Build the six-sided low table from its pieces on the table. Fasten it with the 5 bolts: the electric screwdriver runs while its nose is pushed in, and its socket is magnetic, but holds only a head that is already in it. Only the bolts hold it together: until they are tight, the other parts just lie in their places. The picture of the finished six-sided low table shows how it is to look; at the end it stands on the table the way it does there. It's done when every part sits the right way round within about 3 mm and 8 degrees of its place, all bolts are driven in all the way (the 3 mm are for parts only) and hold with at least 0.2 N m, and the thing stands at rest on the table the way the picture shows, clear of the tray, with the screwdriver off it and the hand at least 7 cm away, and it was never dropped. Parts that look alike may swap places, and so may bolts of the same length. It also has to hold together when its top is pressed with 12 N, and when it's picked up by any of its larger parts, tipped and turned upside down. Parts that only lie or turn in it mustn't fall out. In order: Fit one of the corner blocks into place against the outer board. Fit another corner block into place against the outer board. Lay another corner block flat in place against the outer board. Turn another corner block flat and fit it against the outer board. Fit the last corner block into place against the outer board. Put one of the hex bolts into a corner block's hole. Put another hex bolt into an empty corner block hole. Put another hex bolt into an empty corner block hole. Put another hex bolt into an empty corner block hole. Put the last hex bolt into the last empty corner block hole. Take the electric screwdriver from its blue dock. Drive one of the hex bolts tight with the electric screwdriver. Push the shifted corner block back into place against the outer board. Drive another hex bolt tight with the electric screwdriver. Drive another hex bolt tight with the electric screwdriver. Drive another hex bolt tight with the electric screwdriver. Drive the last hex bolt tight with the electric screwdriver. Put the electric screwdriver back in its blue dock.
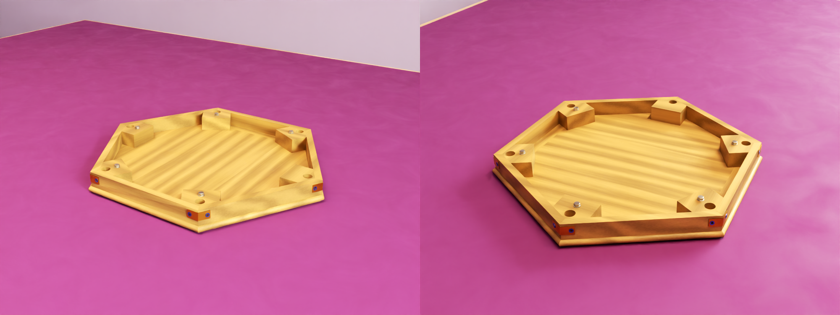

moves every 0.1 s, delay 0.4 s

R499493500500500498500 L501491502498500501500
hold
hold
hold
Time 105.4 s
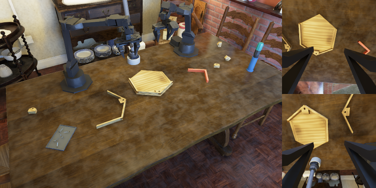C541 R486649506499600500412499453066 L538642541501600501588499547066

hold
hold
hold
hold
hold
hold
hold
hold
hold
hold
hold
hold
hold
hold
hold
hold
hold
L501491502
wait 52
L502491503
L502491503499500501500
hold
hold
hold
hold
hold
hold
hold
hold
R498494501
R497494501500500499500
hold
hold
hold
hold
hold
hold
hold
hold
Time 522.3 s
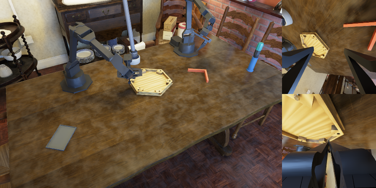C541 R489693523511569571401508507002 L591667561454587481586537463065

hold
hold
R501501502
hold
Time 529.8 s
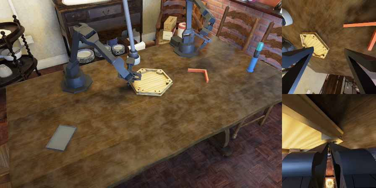C541 R488705529509569572401500513006 L591667561454587481586537463065

hold
hold
hold
hold
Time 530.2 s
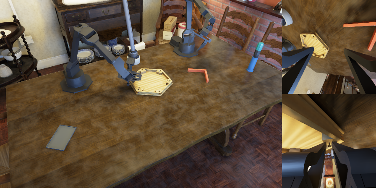C541 R488705530510569572401501513011 L591667561454587481586537463065

hold
hold
hold
hold
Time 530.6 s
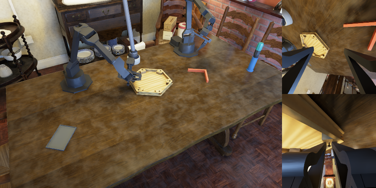C541 R488705530510569572401500513011 L591667561454587481586537463065

hold
hold
hold
hold
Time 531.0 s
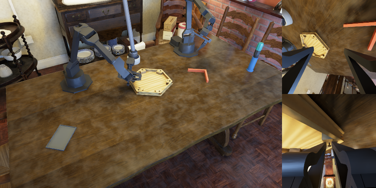C541 R488705530510569572401500513011 L591667561454587481586537463065

hold
hold
hold
hold
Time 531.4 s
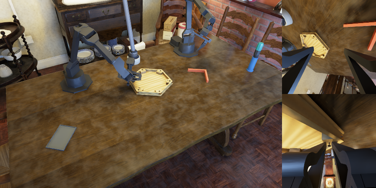C541 R488705530510568572401500513011 L591667561454587481586537463065

hold
hold
hold
hold
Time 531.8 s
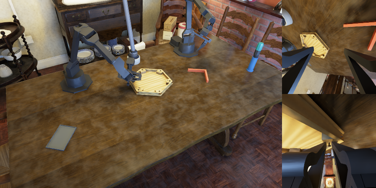C541 R488705530510568572401500513011 L591667561454587481586537463065

hold
hold
hold
hold
hold
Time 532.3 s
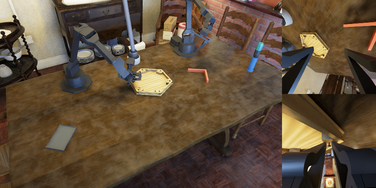C541 R488705530510568572401500513011 L591667561454587481586537463065

hold
hold
hold
hold
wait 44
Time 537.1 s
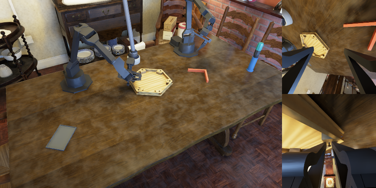C541 R488705530510568573401500514011 L591667561454587481586537463065

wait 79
R501494497499500499500 L499494500499498501500
R504483493498500497500 L500491502499495504500
R504470488498500496500 L500488503499490508500
R504456484497500495500 L500484504500484513500
R502446479496497490506 L501480504500479517500
R496447474493492483500 L502476503501476520500
R492453470489487476511 L504474500501473522500
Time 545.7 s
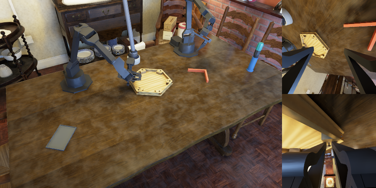C541 R487705530509568573401499513011 L591667561453586480586538466065

R491458467486484471500 L506473497501472524500
R489462467485483469506 L509474493501471525500
R485465467484482470500 L513475490501471525500
R482467468483481471506 L518477487501471525500
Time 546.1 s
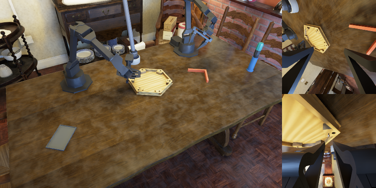C541 R486693523512570570401510506023 L591662562443577470582557489065

R481468469482481473500 L522481485502471526500
R479469472481481474506 L526485484502470526500
R477471474481480475500 L531489483502470526500
R476472475480480475506 L535492483503470526500
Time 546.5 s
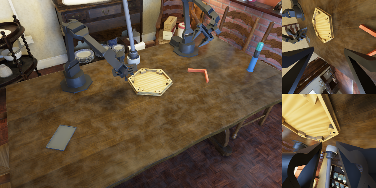C541 R483686514520575563408536487034 L594657559437564456566574512065

R475474476479479476500 L539492484503470526500
R475475476478479478507 L543492485502471527500
R474475476477479479500 L546493486501471527500
R473475476476480480506 L550494488500471527500
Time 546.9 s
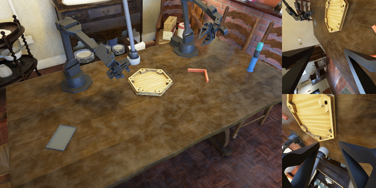C541 R477680505527580554425553459046 L602653555438549439538587531065

R472476478476480481500 L553494490500471527500
R473478481476481484506 L554495494500471528500
R475481485478483486500 L553496498499471528500
R480484488482486489500 L554498502498472528500
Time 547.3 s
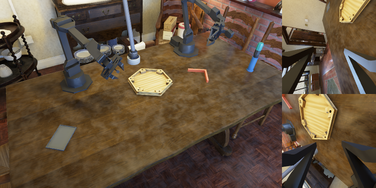C541 R469675498533583544451555432059 L614651550447535422502592540065

R485487491486490492500 L556499506497472528500
R490489494490494495500 L560501509496472528500
R494491496 L562502512495472528500
R497493498496498497500 L564504514494473528496
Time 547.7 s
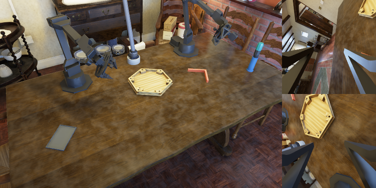C541 R461670493539586532476543413066 L629649548464522409464587535065

R498494499 L565505517494473529500
L568507520493474529500
L570507523491474528500
L572511526490475527500
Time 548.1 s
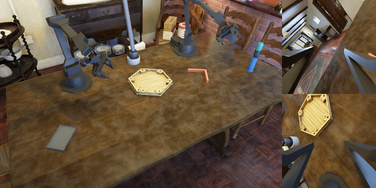C541 R459668491540587527484536408066 L646649551487511402433572517064

L573514529489476526500
L573518532489476526500
L571522535489476525500
L562526534489479522500
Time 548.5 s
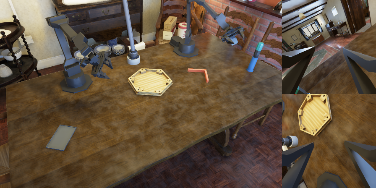C541 R458668490540587527485536408066 L666652556511504401413548492061

L550530529490483518500
L534529521492488513500
L520524513
L510516507497496503500
